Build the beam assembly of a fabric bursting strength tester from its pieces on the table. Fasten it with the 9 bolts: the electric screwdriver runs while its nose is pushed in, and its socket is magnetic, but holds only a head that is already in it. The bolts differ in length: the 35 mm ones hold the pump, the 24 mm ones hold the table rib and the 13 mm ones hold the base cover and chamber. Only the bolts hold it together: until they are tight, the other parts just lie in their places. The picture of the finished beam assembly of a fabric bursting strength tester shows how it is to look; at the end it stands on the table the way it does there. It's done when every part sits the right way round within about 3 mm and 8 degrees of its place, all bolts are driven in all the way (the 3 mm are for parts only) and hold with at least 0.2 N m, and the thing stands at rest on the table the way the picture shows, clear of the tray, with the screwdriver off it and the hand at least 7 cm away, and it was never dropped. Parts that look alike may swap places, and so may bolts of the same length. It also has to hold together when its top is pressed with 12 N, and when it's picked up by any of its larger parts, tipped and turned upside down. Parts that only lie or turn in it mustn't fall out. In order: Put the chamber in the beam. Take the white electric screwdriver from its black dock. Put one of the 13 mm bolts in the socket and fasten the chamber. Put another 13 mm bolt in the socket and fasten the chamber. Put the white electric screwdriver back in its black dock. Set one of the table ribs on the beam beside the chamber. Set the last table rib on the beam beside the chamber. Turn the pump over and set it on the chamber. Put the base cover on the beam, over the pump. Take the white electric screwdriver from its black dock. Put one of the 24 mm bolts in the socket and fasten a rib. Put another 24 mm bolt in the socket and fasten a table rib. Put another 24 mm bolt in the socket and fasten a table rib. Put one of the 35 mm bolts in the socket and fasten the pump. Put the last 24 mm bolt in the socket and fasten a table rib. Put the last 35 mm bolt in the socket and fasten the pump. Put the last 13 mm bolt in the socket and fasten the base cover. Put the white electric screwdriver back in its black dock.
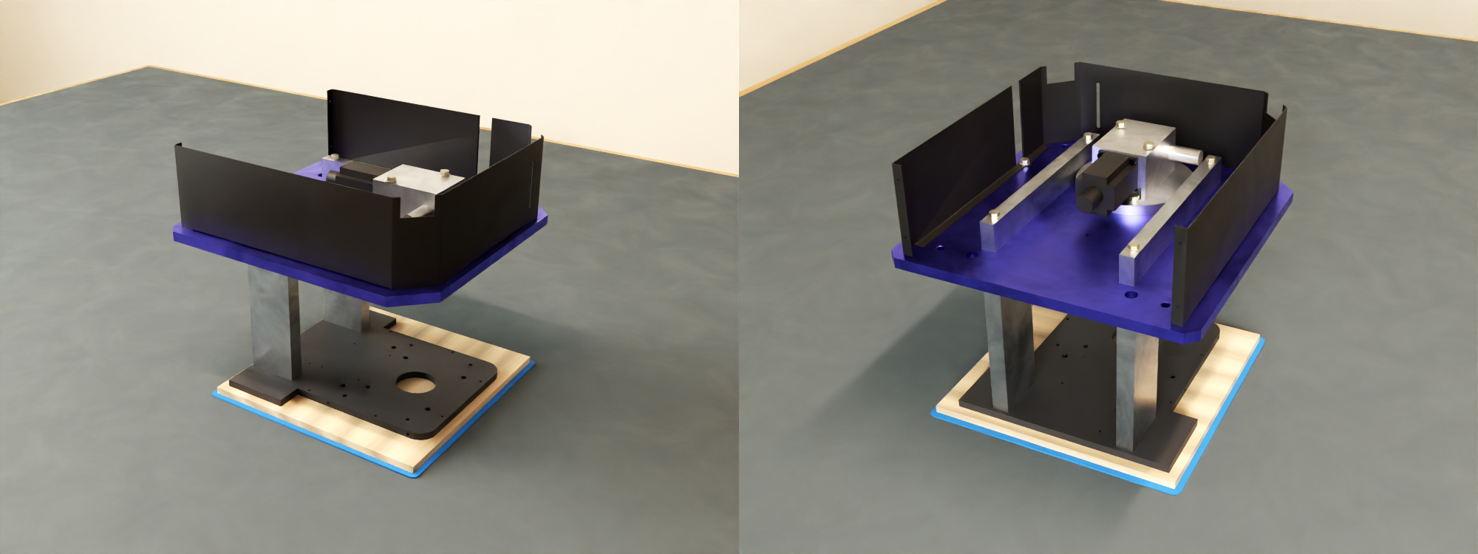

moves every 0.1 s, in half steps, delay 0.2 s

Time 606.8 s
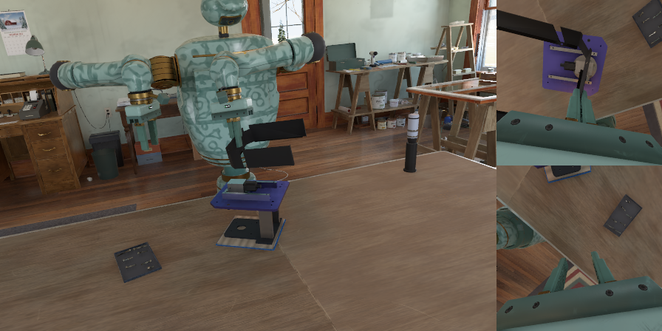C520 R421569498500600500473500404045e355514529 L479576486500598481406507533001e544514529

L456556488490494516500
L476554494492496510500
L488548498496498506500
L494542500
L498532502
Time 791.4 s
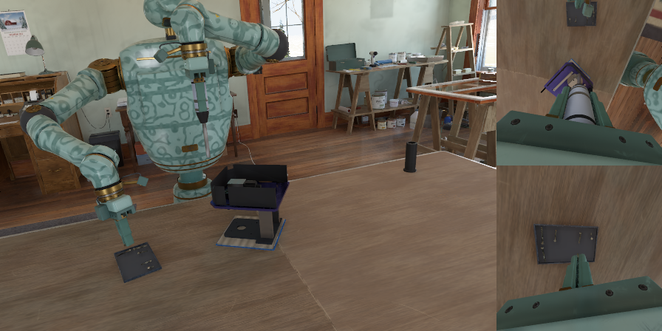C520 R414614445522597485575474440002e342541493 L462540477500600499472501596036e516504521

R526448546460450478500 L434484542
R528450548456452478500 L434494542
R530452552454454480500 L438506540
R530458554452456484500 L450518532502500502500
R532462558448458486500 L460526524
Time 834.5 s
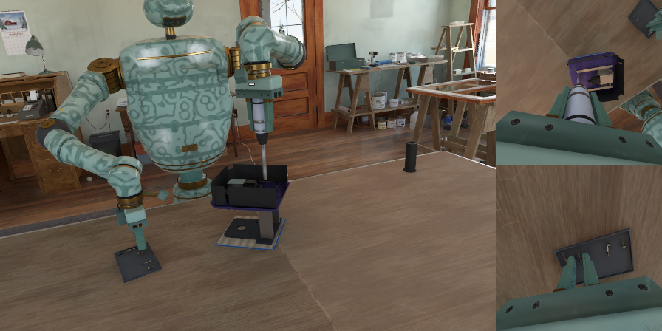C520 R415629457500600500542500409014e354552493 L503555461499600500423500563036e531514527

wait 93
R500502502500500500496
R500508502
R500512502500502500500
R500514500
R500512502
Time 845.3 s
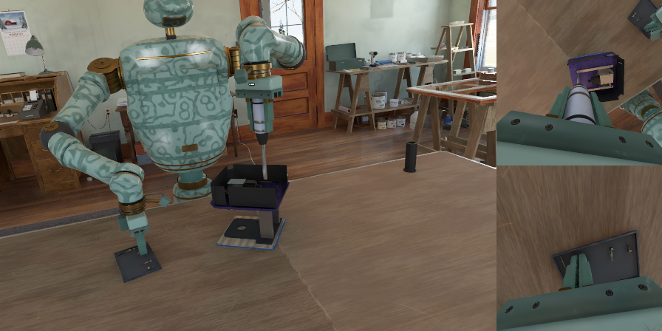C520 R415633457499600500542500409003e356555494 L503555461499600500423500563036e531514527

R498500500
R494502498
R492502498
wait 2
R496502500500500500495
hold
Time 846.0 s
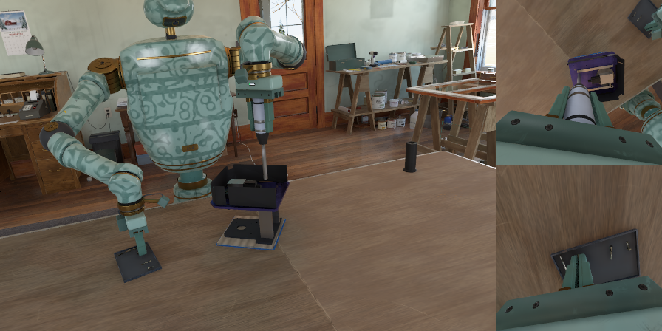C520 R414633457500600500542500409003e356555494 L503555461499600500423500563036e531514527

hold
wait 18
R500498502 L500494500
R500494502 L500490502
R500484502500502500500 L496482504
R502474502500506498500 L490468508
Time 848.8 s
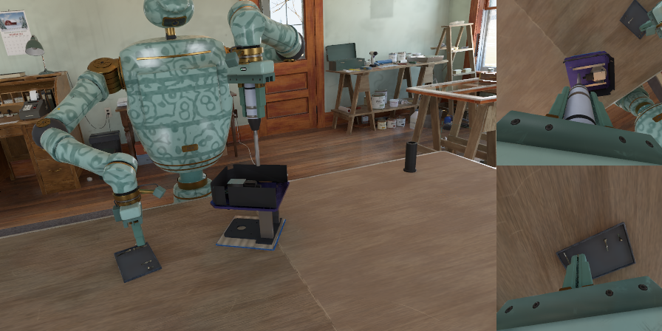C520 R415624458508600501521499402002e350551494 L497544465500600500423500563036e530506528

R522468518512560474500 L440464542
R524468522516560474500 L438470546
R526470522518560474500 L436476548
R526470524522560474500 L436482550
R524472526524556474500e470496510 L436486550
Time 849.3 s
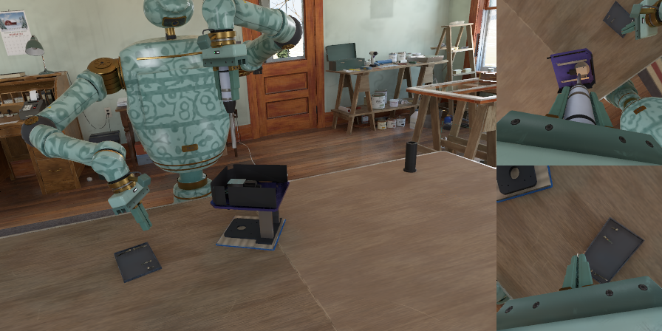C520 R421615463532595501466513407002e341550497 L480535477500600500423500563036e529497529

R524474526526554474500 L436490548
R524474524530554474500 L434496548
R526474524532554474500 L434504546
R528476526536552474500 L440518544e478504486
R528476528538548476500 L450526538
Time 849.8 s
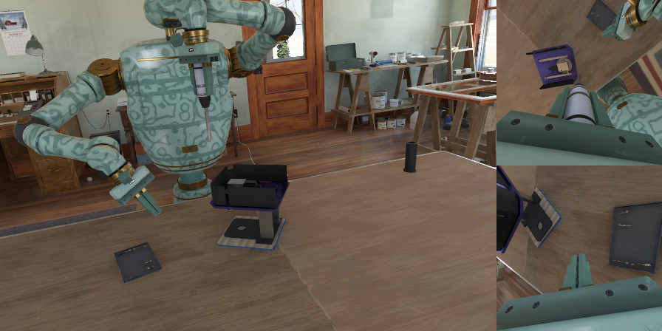C520 R428608469555583501431546444002e334550501 L463534490500600500423500563036e523491528

R528476530540548476500 L462532530
R528478530542546474500 L474532522
R530478528544542474500 L486522512
R530480528546540474500 L494514506
R528478528548540474500 L500506504
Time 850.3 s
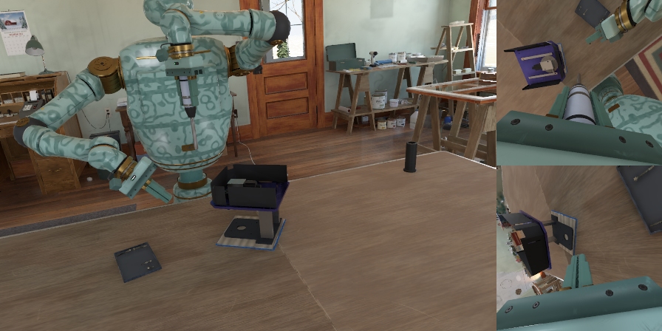C520 R436602477574567502433574501002e330552505 L454542496500600500423500563036e520495525

R526478528550538476500
R524480528550534476500
R524482530552530474500
R526480530554528474500 L500498500
R526480530556526474500
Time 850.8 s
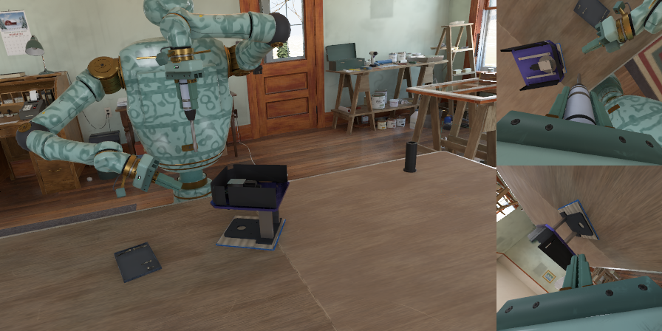C520 R443597484588547502461572557002e329557510 L454543497500600500423500563036e520496525

R526480530558524476500
R526480528558520476500
R528480530558516474500
R526482530558514474500
R522484526552512478500
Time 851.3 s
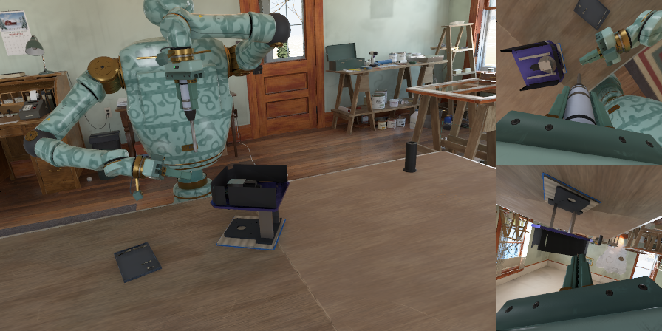C520 R450592492597524502490534594002e330565516 L454544497500600500423500563036e520496525

R518486520540508484500
R512488514528504488500
R506492508516502492500
R504496504506502496500
hold
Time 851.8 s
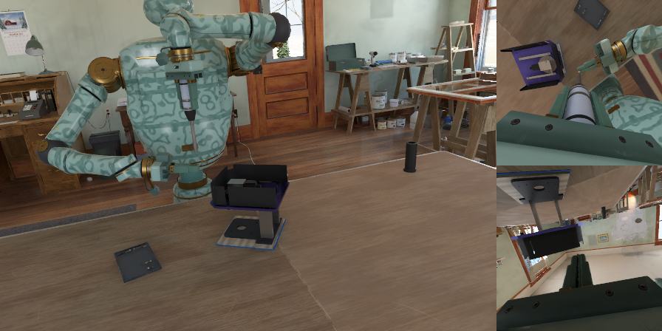C520 R455589497600509501499500600002e333573522 L454544497500600500423500563036e520496525

R500500502500500500500
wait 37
L500498502
L500504502
L502510502
L502516502
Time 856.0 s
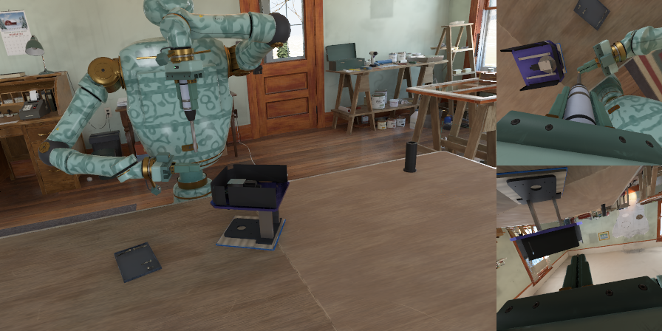C520 R455589497600508501499500600002e333573522 L454544497500600500423500563036e520496525

L500522500
L500522500
L500516502
L502510502
R500498502 L502506502
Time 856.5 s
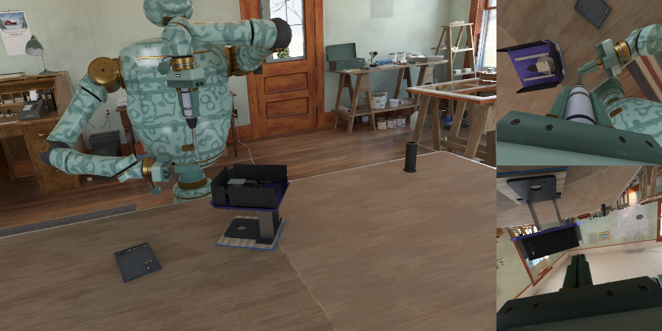C520 R455589497600508501499500600002e333573522 L454550497500600500423500563036e521500524

L500506502
L498506502
L498504502
L500502502
hold
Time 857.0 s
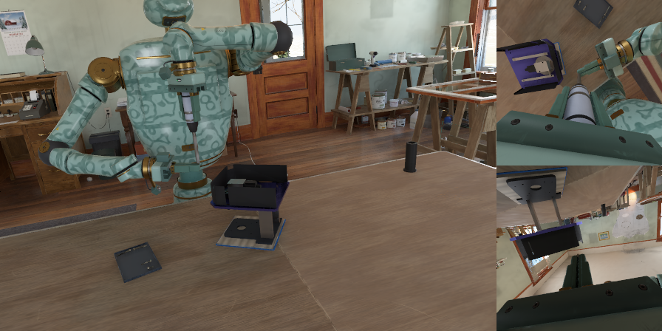C520 R455589497600508501499500600002e333573522 L454552497500600500423500563036e521502524

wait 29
L500502500
L500508502
L500512502
L498512502
L498512502
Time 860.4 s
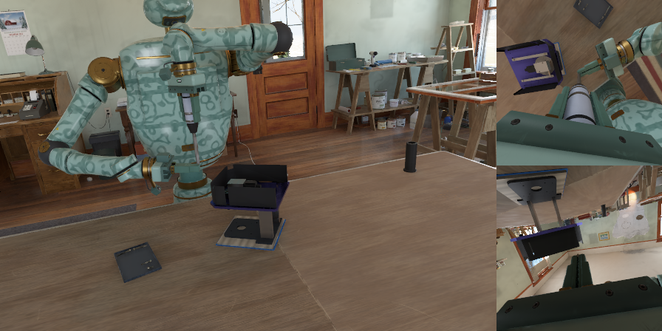C520 R455589497600509500500500600000e333573522 L454554497500600500423500563036e522502524

L498508504
hold
L498504502
hold
L498498502
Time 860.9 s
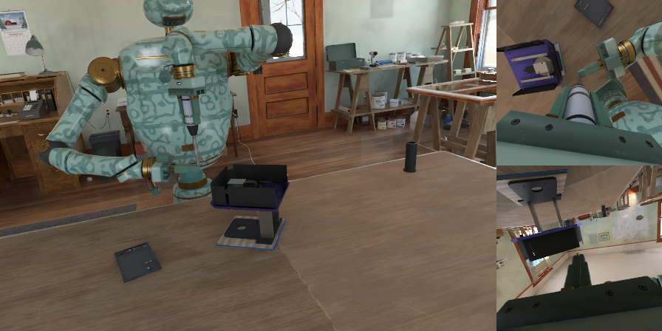C520 R455589497600509501499500600000e333573522 L454555497500600499422501563036e521503524

L500494502
hold
hold
hold
hold
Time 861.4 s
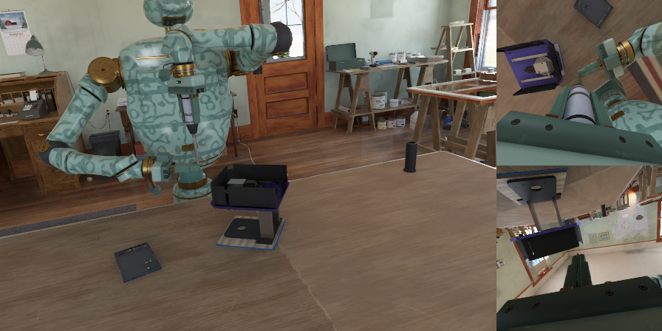C520 R455589497600509501499500600002e333573522 L454554497500600500423500563036e521502524

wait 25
R500498500500500500516
hold
hold
hold
L498496502
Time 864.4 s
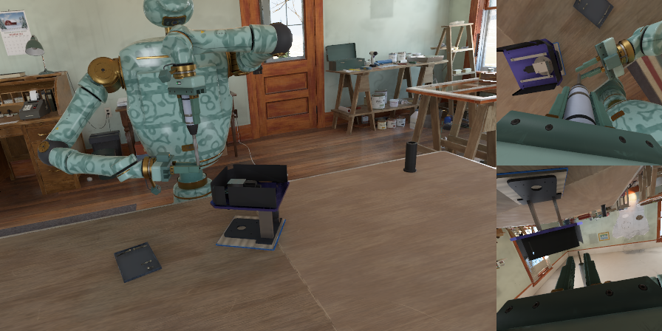C520 R455589497600509501499500600018e333573522 L453554497500600500423500563036e521503524

hold
hold
hold
R500498502
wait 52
R498500502 L500496502
R492498500 L500492500
R486496500 L502486500500498500500
R474496498498500504500 L506476498500492500500
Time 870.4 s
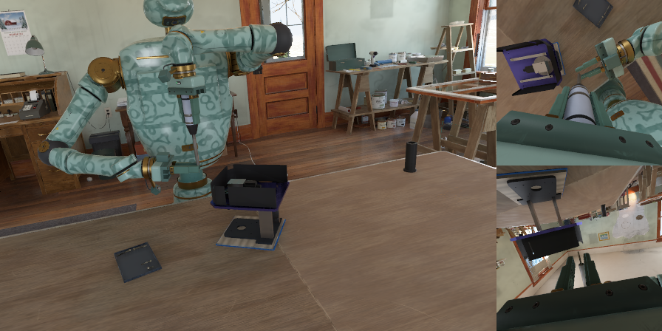C520 R454589497600509501499500600018e332572522 L453554497500600500423500563036e521502524

R462494494496498512500 L516466496500486500500
R448496482492496524500 L530460494500480500500
R440504470486496536503 L542462490500474500500
R432514456484494548500 L554470486500468500500e534484524
R424524446482492556495e478392452 L560480484498464500500
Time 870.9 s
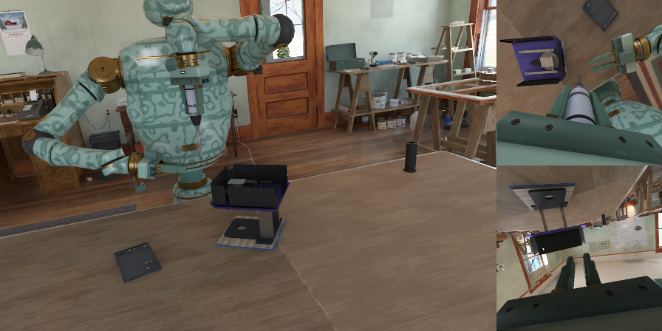C520 R440589492595530501496508600021e323557516 L461545495499600500412499548036e525495527

R422538438480490560500 L564492484498464500500
R424552434482488562500 L562504482500466500500
R426550430484486562500 L554508482500468500500
R428558436486484562500 L544520490500472500500
R430564440488482562500 L532528496500478500500
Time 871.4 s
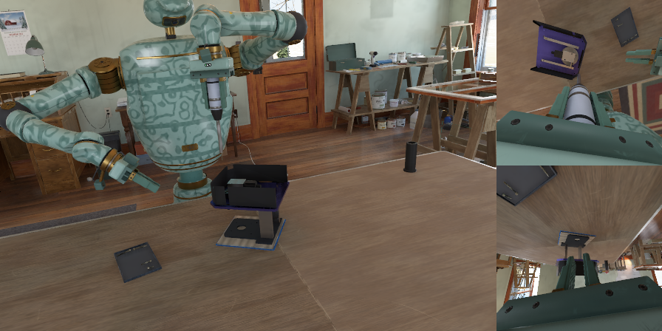C520 R421599476569573501481517597016e322538506 L476545490499600500402499519036e535496534

R434568444488482562503 L520532498500486500500
R442572450490482560500 L508528500500492500500
R452574460494480558496 L500522502
R464570472496484548500 L498516504
R476560482496488536500 L500512502
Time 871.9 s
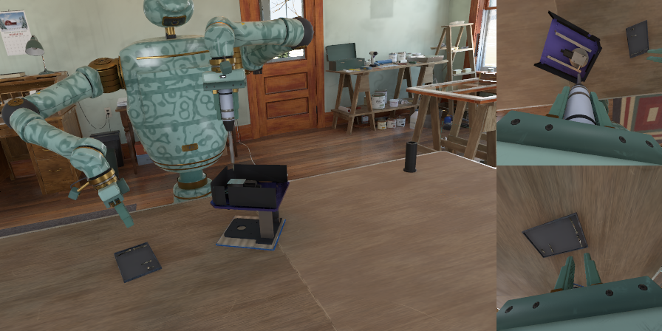C520 R403620460515599501455506589015e336537495 L481554489499600500400499507036e538500535

R488544494498492522500 L500506502
R496528500500494512500e526508490 L500502502
R498518502 L500500502
R502508502 L500500500
hold
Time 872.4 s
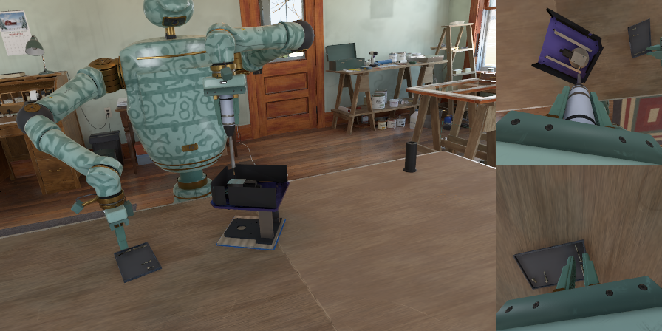C520 R400629458500600500450500587015e346541491 L481556489499600500400499507036e539502535

R500500502
hold
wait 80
L500500502
L500504502
L500510502
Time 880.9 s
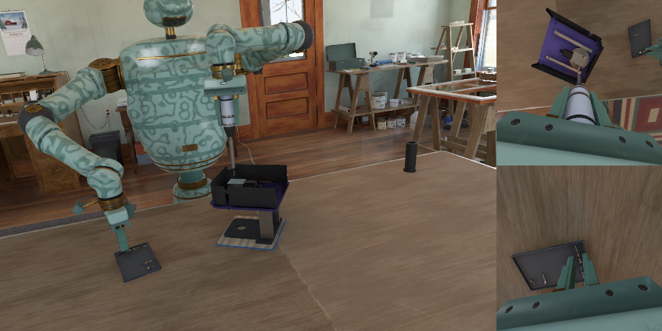C520 R400629458500600500450500586015e346541491 L481556489499600500400499507036e539502534

L500512502
L500510502
L498506502
L498504502
L498504500
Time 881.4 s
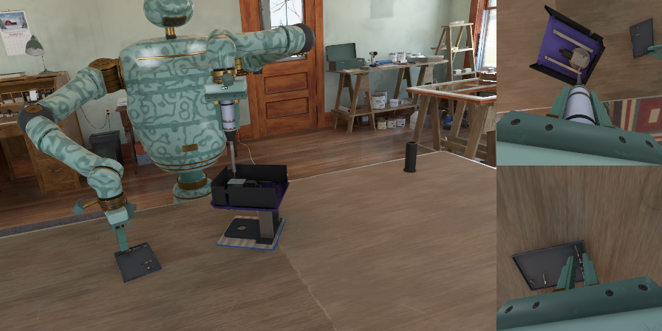C520 R400629458500600500450500586015e346541491 L481560489499600500400499507036e539504534

L500504500
L500502502
L500500502
L500498502
hold
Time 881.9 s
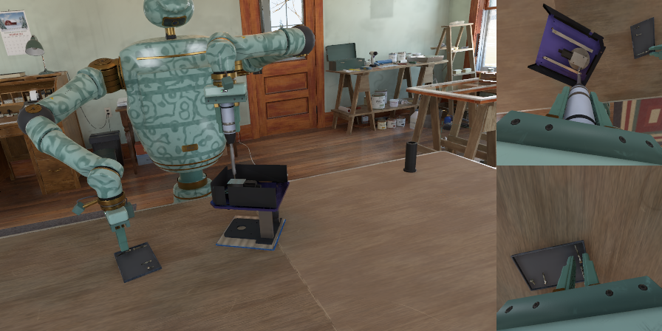C520 R400629458500600500450500586015e346541491 L481561489499600500400499507036e539505534

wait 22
L500498502
L500504502
L500508502
L500512502
L500512502
L498508500
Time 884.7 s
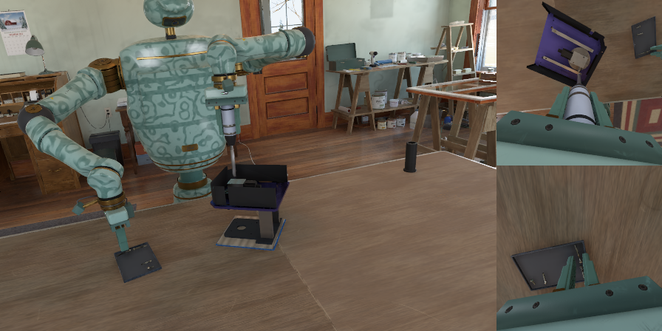C520 R400629458500600500450500586015e346541491 L481564489499600500400499507036e539507534

L498504500
hold
hold
hold
hold
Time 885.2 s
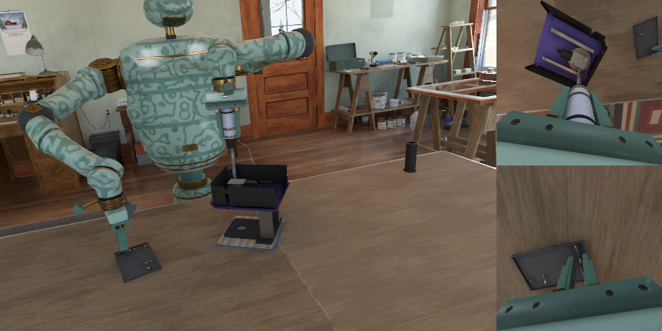C520 R400629458500600500450500586015e346541491 L481565489499600499400499507036e539508534

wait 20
L500502502
hold
L500506502
L500508502
L498510502
L498510502
L500510500
L500510500
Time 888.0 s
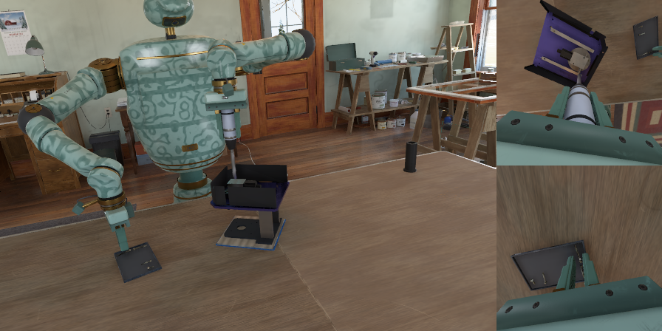C520 R400629458500600500450500586015e346541491 L481566489500600499400500507036e539508533

hold
hold
hold
hold
hold
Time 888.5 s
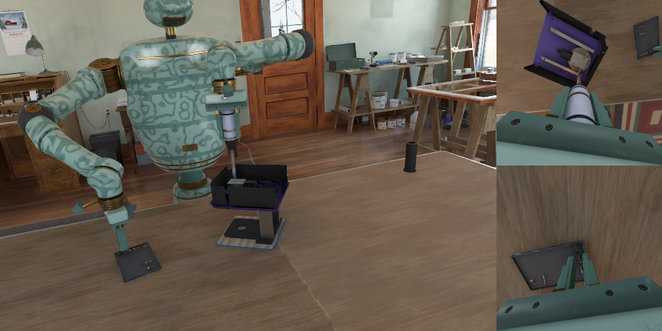C520 R400629458500600500450500586015e346541491 L481566489500600499400500507036e539508533

hold
hold
L500510502
hold
hold
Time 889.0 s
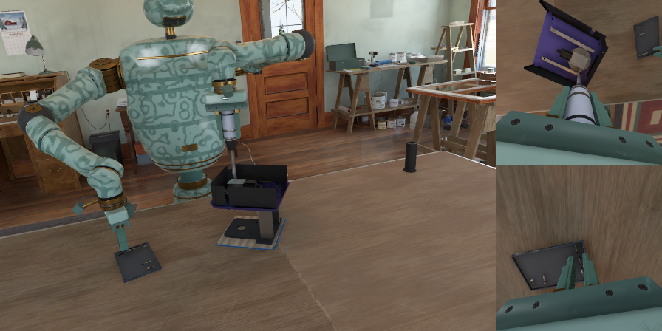C520 R400629458500600500450500586015e346541491 L481566489500600499400500507036e539508533

hold
hold
L500510500
hold
hold
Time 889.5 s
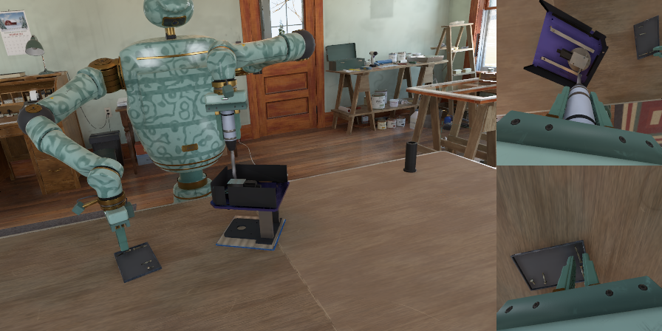C520 R400629458500600500450500586015e346541491 L481566489499600499400500507036e539509533

L500510500
hold
hold
hold
hold
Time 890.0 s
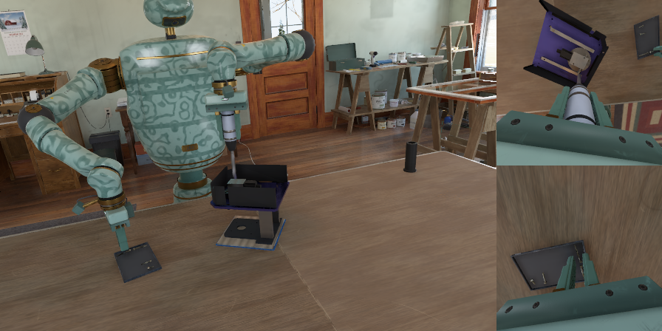C520 R400629458500600500450500586015e346541491 L481567489499600500400500507036e539509533

L500510502
hold
hold
hold
hold
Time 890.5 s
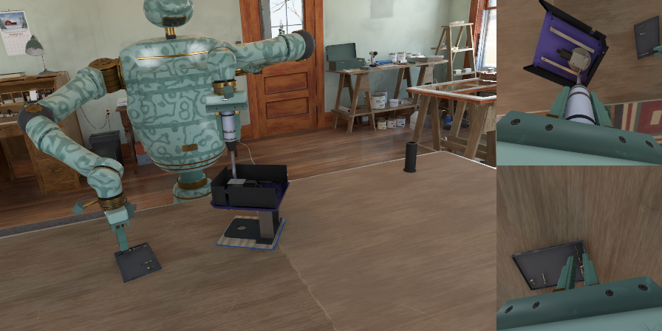C520 R400629458500600500450500587015e346541491 L481567489500600499400500507036e539509533

hold
hold
hold
hold
L500508500
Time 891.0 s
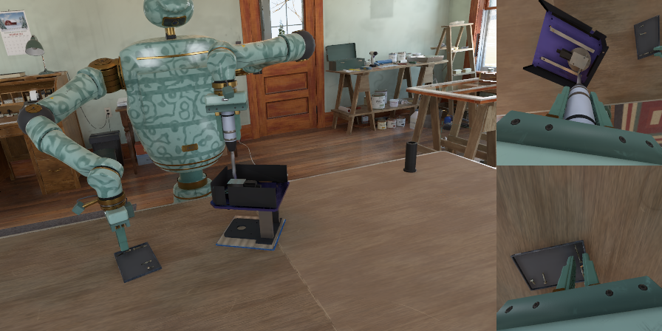C520 R400629458500600500450500586015e346541491 L481567489499600499400500507036e539509533

hold
L500508502
L500510502
hold
hold
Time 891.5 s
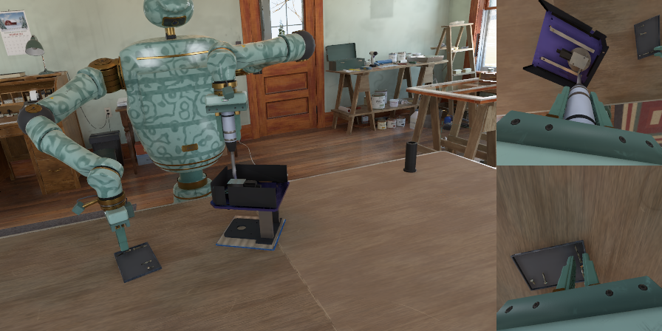C520 R400629458500600500450500586015e346541491 L481567489499600499400500507036e539509533

hold
L500510502
hold
hold
hold
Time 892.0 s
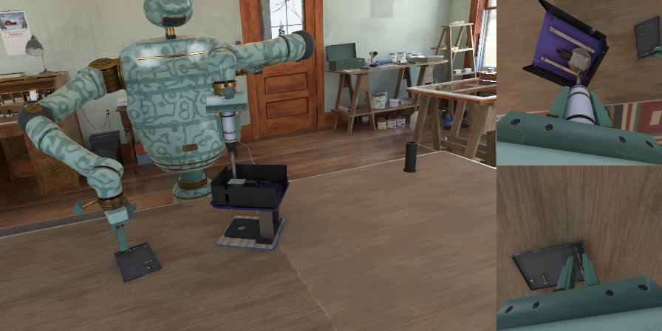C520 R400629458500600500450500587015e346541491 L481567489499600499400500506036e539509533

hold
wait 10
L500506502
L502500502
L502490500
L500480502
